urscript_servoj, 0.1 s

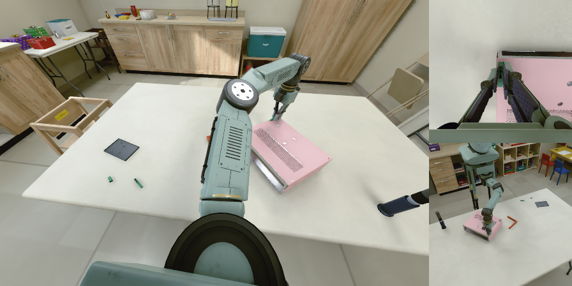R joints -5 105 104 51 69 89 10, 862 -226 117, 0 0 -100, -80 -59 0, 9. Torso joints 611. Base. Camera 233 11 578, 65 9 -75, 13 -99 0
servoj([-0.0917, 1.8380, 1.8199, 0.8856, 1.2076, 1.5514, 0.1770])
rq_move(236)
set_torso([0.611])
set_base([0.000, 0.000, 0.0000])

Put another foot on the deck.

servoj([-0.0922, 1.8375, 1.8210, 0.8873, 1.2073, 1.5496, 0.1676])
rq_move(204)
set_base([0.000, 0.000, -0.0001])
